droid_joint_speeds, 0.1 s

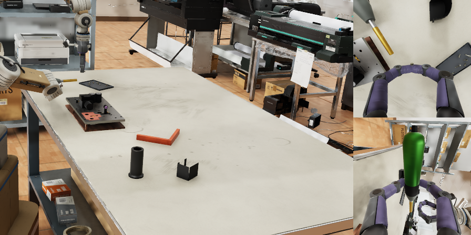R joints 50 12 -81 70 -33 36 29, 304 113 849, -29 95 -15, -8 13 99, 27, tips 0 -22 145, 0 21 146. L joints 105 24 -115 89 -70 13 70, 435 232 873, 0 0 -100, -10 100 0, 0, tips 0 6 129, 0 -6 130. Torso joints 471. Base. Camera 765 -1979 1457, 5 94 -33, 100 -2 8

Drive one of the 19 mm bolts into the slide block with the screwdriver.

[0.00, 0.00, 0.00, 0.00, 0.00, 0.00, 0.00, 0.90, 0.000, 0.000, 0.000, 0.000, 0.000, 0.000, -0.28, -0.28, 0.13, -0.38, -0.07, -0.13, 0.88, 1.00, 0.000, 0.000, 0.000, 0.000, 0.000, 0.000, 0.001, 0.000, 0.000, 0.00]
